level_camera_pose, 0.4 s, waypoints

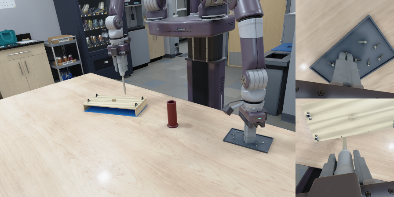R -164 288 1108, 1 100 0, -93 1 38, 35. L 312 472 669, 0 100 0, 0 0 100, 2. Base. Camera 487, -4 39 92, 99 10 0
R459572527501600500407501538035 L578618417500600500500500600002 B500500500

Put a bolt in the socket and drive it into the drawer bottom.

R459572527501600500407501538000 L578616417501600500500500600000
